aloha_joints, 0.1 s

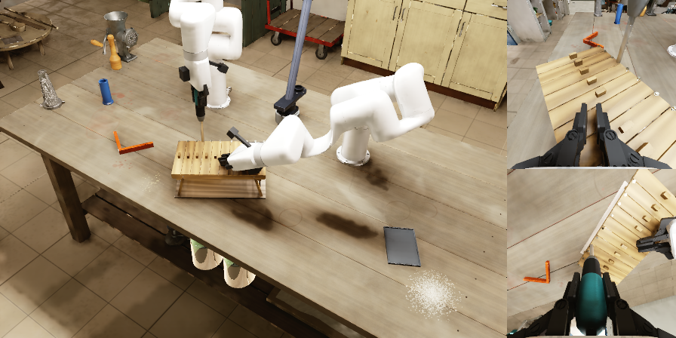R joints 24 -9 8 115 1 73 -124, 428 -96 298, 1 1 -100, 41 91 1, 31. L joints -61 54 81 139 26 15 -104, 485 53 140, 5 -87 -49, -100 -6 0, 12. Camera 1419 793 1126, -63 -42 -65, -56 83 0
[-1.058, 0.938, 1.415, 2.422, 0.451, 0.257, -1.815, 0.13, 0.421, -0.151, 0.133, 2.006, 0.023, 1.277, -2.170, 0.35]

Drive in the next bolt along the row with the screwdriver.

[-1.051, 0.936, 1.404, 2.423, 0.451, 0.253, -1.814, 0.14, 0.421, -0.147, 0.133, 2.009, 0.023, 1.279, -2.170, 0.00]
